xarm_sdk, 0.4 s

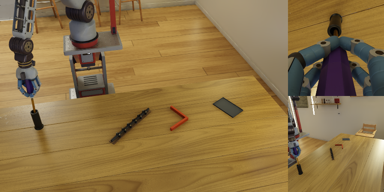R 629 -292 232, 9 -7 -99, 26 96 -4, 0, tips 21 -1 143, 18 10 146, -18 8 144, -18 -8 145. Base. Camera 1806 4 1125, -74 17 -64, 22 98 1
arm.set_servo_cartesian([629.5, -292.3, 232.0, -177.6, 6.2, 164.9])
arm.set_gripper_position(0)
arm.move_thumb(20.6, -0.9, 142.9)
arm.move_index(18.4, 10.1, 145.7)
arm.move_middle(-18.4, 8.1, 144.4)
arm.move_ring(-18.4, -8.2, 145.3)
base.move(0.0, 0.0, 0.0)

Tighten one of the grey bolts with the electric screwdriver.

arm.set_servo_cartesian([657.5, -227.8, 248.0, -178.0, 5.4, 175.0])
arm.move_thumb(17.7, 17.1, 131.5)
arm.move_index(18.4, -26.6, 121.7)
arm.move_middle(-18.4, -23.3, 123.4)
arm.move_ring(-18.4, 27.8, 121.2)
